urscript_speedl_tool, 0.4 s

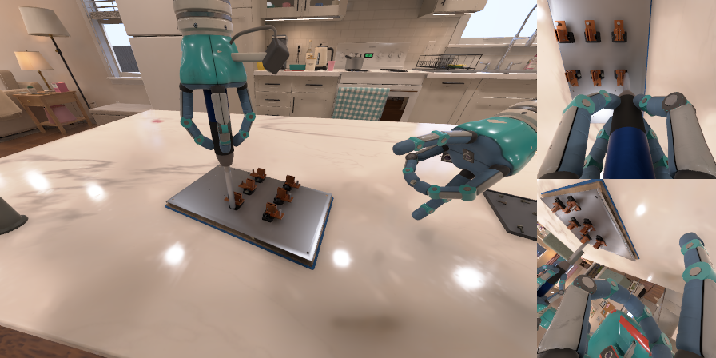R 207 153 209, -81 58 -10, 12 0 -99, 0, tips 0 -5 110, 75 0 122, 0 6 110, -76 0 122. L -70 105 262, 0 100 -1, 33 -1 -94, 24, tips 0 19 122, 18 0 122, 0 -18 122, -19 0 122. Base. Camera 261, 0 56 83, 100 0 0

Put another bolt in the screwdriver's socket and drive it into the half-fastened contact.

speedl(in_tool([0.000, 0.000, 0.000, 0.00, 0.00, 0.00]), a=5) # right
rq_move(255) # right
set_thumb([0.000, 0.000, 0.000]) # right
set_index([0.000, 0.000, 0.000]) # right
set_middle([0.000, 0.000, 0.000]) # right
set_ring([0.000, 0.000, 0.000]) # right
speedl(in_tool([0.069, 0.017, -0.111, -0.18, 0.21, -0.21]), a=5) # left
rq_move(237) # left
set_thumb([0.000, 0.000, 0.000]) # left
set_index([0.000, 0.000, 0.000]) # left
set_middle([0.000, 0.000, 0.000]) # left
set_ring([0.000, 0.000, 0.000]) # left
set_base([0.000, 0.000, 0.000])
